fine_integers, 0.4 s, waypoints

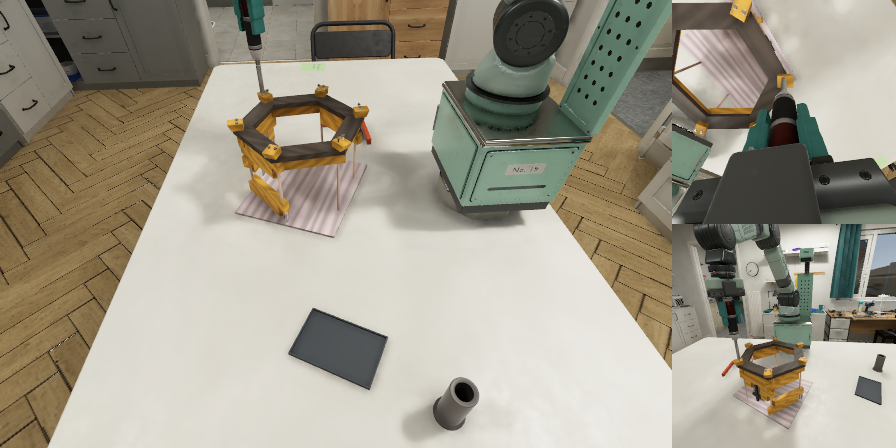R 517 -160 356, 0 1 -100, 74 -68 -1, 30. Camera 395 648 584, -4 -70 -72, -100 7 -1
51725,-15956,35616,-28680,-12627,-43,2969

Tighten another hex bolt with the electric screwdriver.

50795,-16510,36553,-28986,-11929,-64,0
